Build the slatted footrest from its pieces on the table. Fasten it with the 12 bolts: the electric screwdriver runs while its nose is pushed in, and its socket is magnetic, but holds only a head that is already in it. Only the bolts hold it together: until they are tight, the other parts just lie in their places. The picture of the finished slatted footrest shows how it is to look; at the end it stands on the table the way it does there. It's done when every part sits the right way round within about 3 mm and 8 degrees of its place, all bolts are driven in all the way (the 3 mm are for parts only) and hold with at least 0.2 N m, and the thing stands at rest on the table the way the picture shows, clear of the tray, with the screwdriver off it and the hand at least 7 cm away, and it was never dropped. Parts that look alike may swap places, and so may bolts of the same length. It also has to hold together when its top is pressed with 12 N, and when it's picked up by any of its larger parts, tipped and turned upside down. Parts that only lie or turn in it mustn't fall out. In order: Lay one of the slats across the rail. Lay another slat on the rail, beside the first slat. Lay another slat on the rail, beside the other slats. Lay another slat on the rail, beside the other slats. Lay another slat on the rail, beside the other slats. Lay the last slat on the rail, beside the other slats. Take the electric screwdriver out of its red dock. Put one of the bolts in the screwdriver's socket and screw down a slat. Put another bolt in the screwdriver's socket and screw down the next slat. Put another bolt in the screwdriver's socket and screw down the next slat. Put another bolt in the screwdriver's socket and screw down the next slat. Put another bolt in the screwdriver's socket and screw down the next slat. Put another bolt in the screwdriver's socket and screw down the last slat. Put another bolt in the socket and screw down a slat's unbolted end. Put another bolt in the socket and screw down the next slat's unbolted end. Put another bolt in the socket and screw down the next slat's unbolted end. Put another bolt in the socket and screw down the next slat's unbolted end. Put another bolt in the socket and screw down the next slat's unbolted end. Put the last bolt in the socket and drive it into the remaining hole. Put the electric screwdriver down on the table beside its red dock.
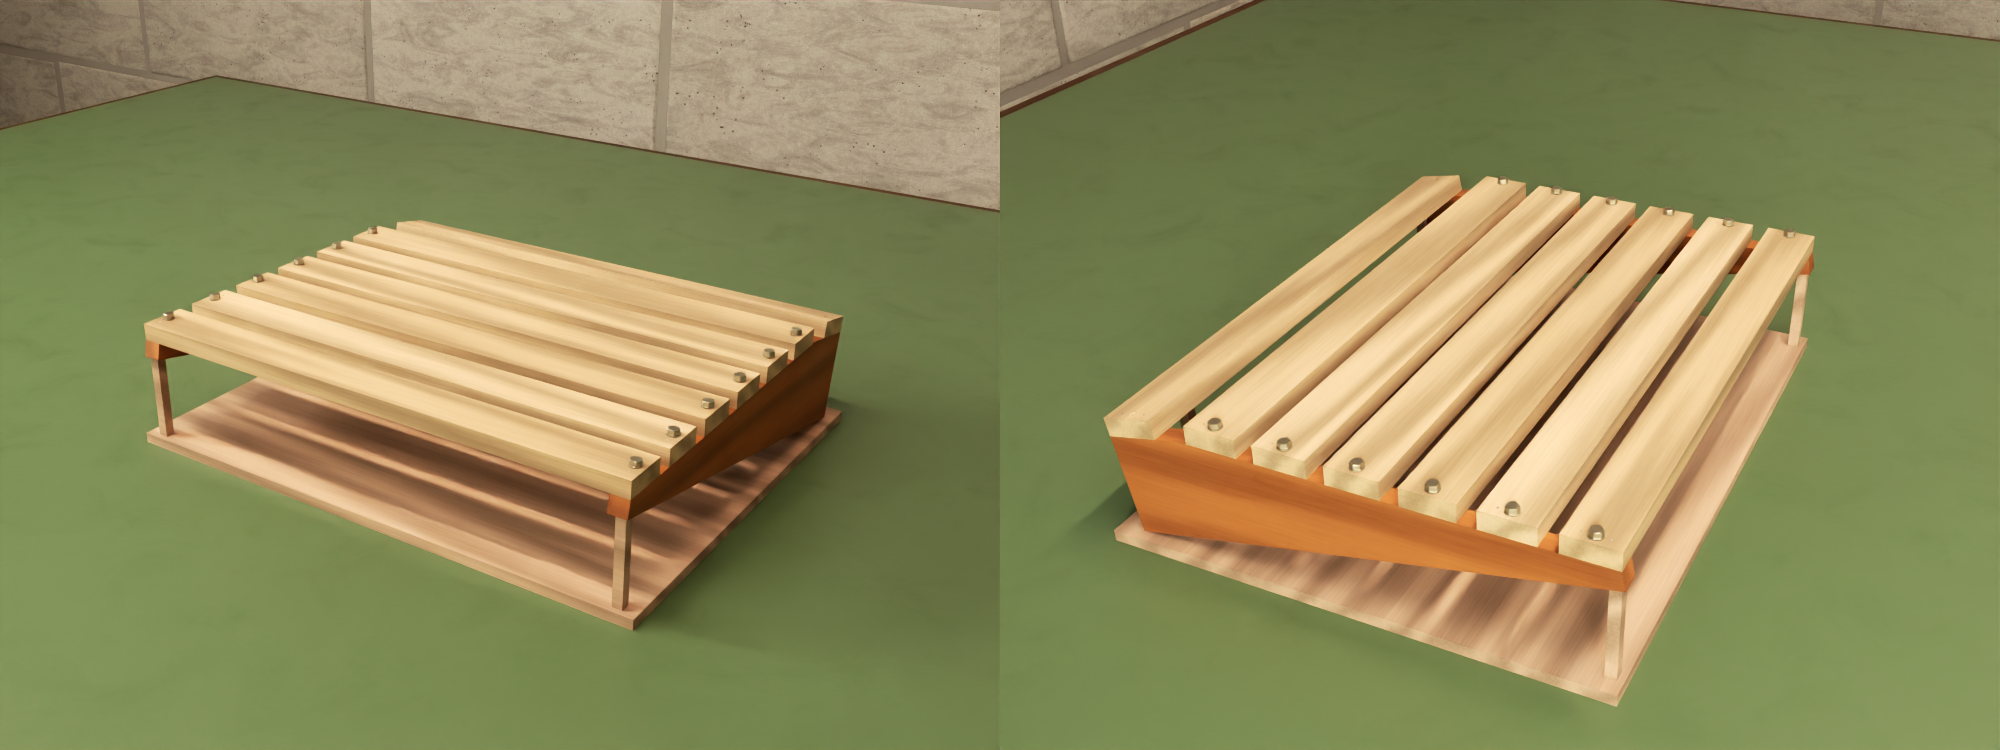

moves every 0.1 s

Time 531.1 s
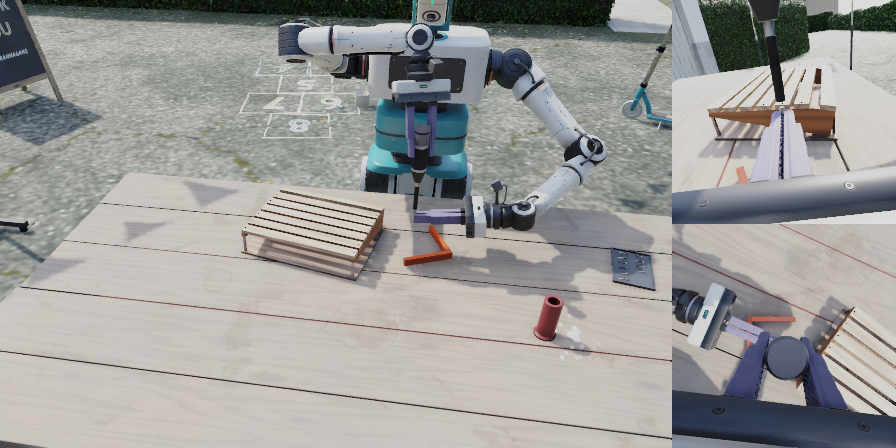C534 R554651540506594466401501487036e478596583 L553696543402514515515499599002e672671584

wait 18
R501500500
R501503500
R501505500
R501504501
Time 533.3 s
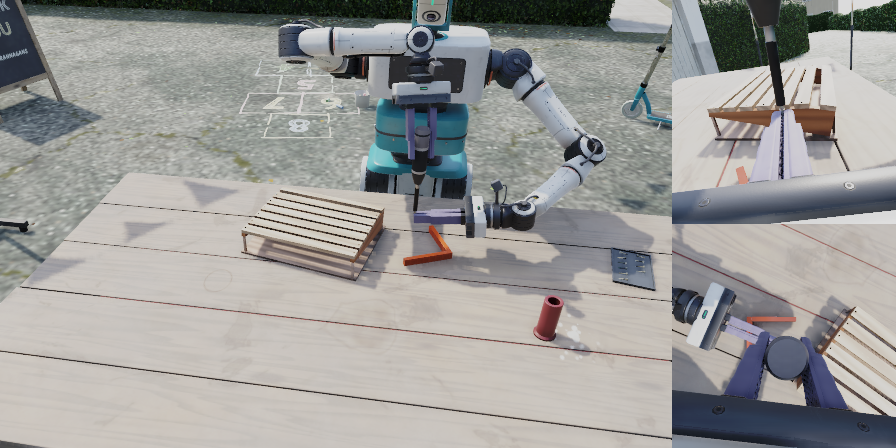C534 R554653540506594466401501487036e478597583 L553696543402514515515499599002e672671584

R500502501
R500501501
R500501501
R501501501
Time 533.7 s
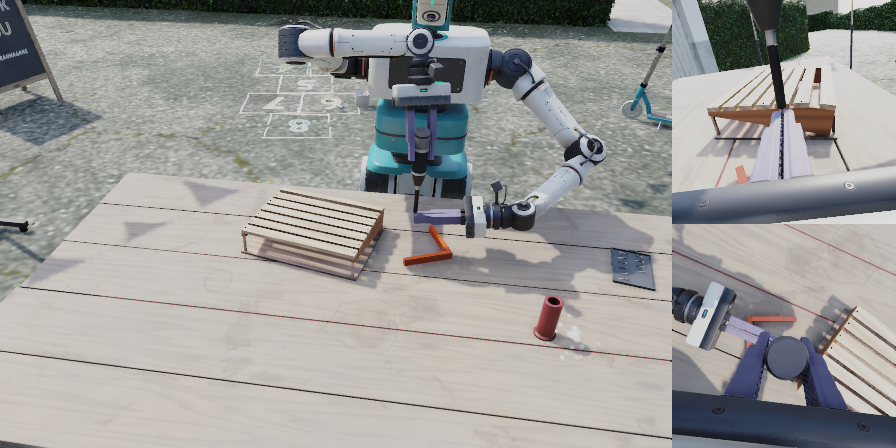C534 R554654540506594466401501487036e478597582 L553696543402514515515499599002e672671584

R501501501
R500501501
R499503501
R499505501
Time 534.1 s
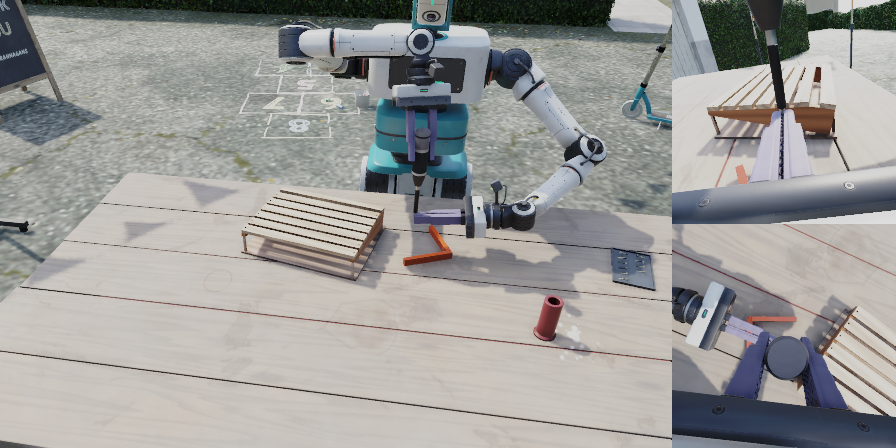C534 R554654540506594465401501487036e478597582 L553697543402515515515499599002e672671584

R500505500
R502505499
R501504499
R499503500
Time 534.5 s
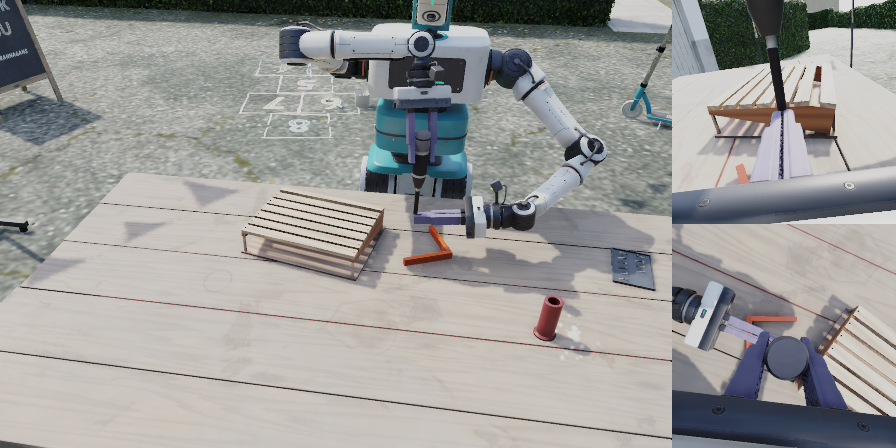C534 R555655540505594466401501487036e478598582 L554697543402515515515499599002e672671584

R499502499
R501502498
hold
R501501500
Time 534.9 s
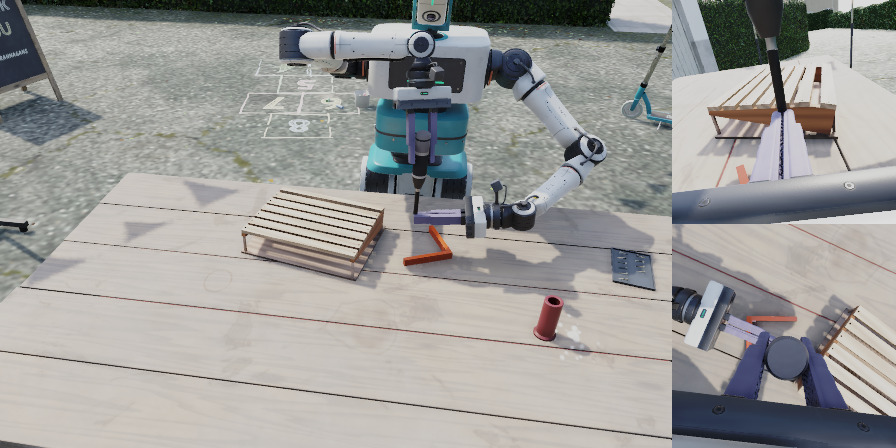C534 R555655540505594466401501487036e479598582 L554696543402515515515499599002e672671584

R500499501
R500497501
R500497501
hold
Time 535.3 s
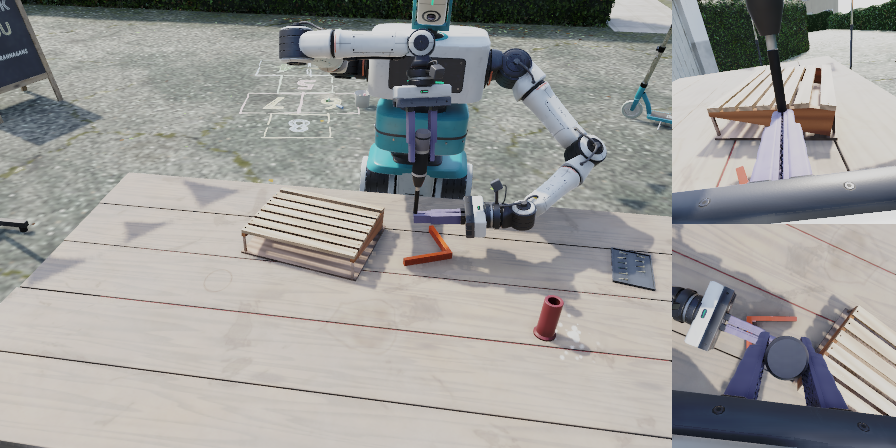C534 R555654540505594466401501487036e478598582 L553696543402514515515499599001e672671584

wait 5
R500499500
hold
hold
hold
hold
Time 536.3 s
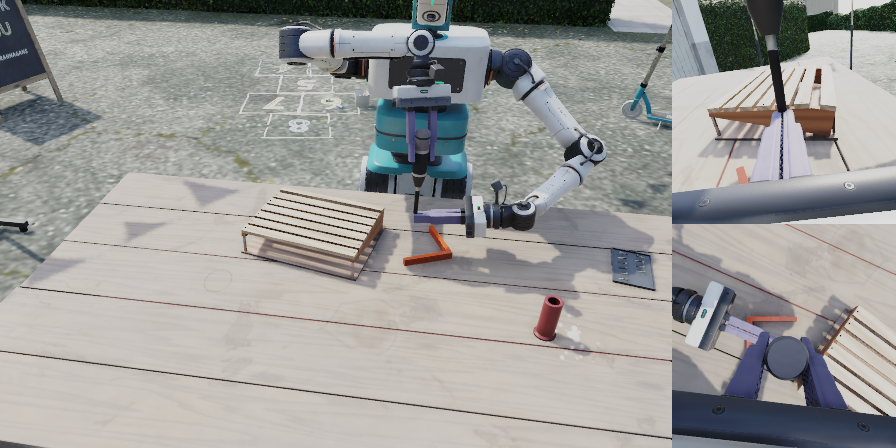C534 R555654540505594466401501487036e478598582 L553696543402514515515499599001e672671584

L500500500500500500514
L500500500500500500509
hold
hold
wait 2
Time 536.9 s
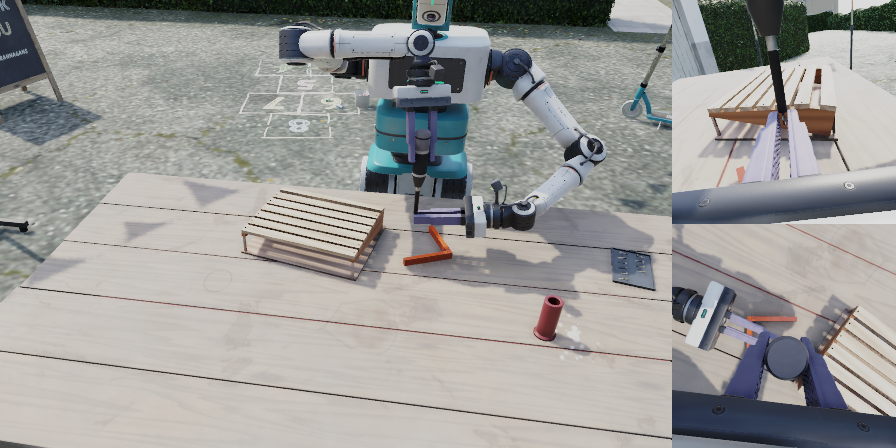C534 R555654540505594466401501487036e478598582 L553696543402514515515499599010e672671584

R500496500 L502500500
R500491500 L508499499
R496486501 L517499498501500499500
R487483504500501500500 L527499496504499497500
